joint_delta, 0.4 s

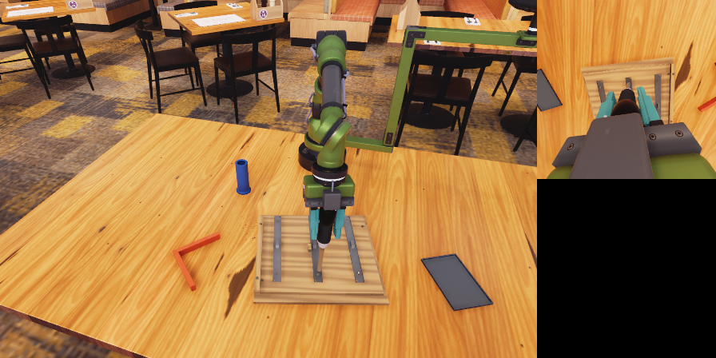R joints -8 33 4 74 -22 73 -29, 529 102 183, 19 5 -98, 35 -94 2, 39. Camera 1059 164 720, -75 -26 -60, -31 95 -2

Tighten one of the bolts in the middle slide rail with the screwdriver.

R456598475334412667463490
